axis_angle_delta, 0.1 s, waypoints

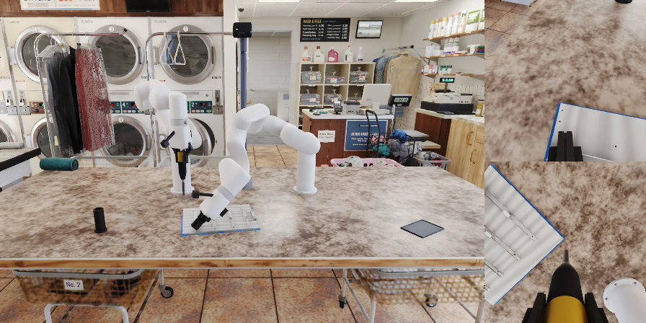R 295 -279 247, 0 2 -100, -57 -82 -1, 35. L 527 -185 39, 27 -68 -69, -93 -36 -1, 0. Camera 1715 -6 627, -96 0 -27, 0 100 0

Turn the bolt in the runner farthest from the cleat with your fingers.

right position: 0.0 0.0 0.1; rotation: -0.83 0.46 -0.31 0.5; gripper: 0.0
left position: -0.5 0.4 -2.0; rotation: 0.80 0.57 -0.18 1.7
